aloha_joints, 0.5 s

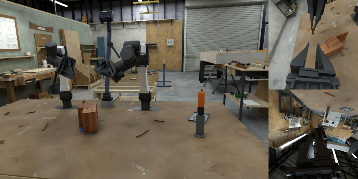R joints 24 7 88 21 46 -41, 459 -15 280, 30 90 -32, -92 18 -36, 10. L joints 3 21 65 70 28 83, 446 110 321, 15 -89 -44, -86 10 -49, 26. Camera 1331 450 419, -96 -17 -21, -17 99 -3
[0.050, 0.359, 1.139, 1.229, 0.497, 1.455, 0.35, 0.419, 0.124, 1.533, 0.373, 0.798, -0.719, 0.13]

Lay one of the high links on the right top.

[0.050, 0.359, 1.139, 1.228, 0.497, 1.455, 0.35, 0.464, 0.218, 1.391, 0.336, 0.741, -0.732, 0.00]
